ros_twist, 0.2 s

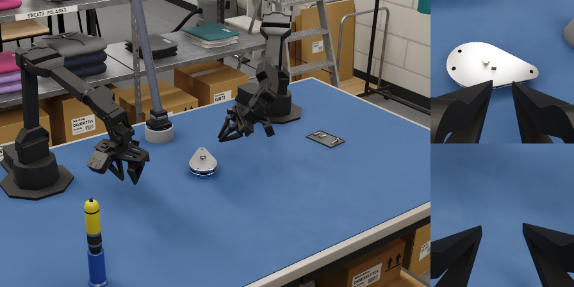R 418 -342 140, -8 16 -98, 91 41 -1, 40. L 286 65 97, -38 -55 -74, -88 47 10, 19. Camera 1790 -1032 1016, -73 52 -45, 58 82 1

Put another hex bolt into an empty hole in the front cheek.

right_twist: {linear: {x: 0.000, y: 0.000, z: 0.000}, angular: {x: 0.00, y: 0.00, z: 0.00}}
right_gripper: {position: 0.040}
left_twist: {linear: {x: 0.023, y: 0.199, z: 0.001}, angular: {x: 0.63, y: -0.01, z: 0.12}}
left_gripper: {position: 0.026}
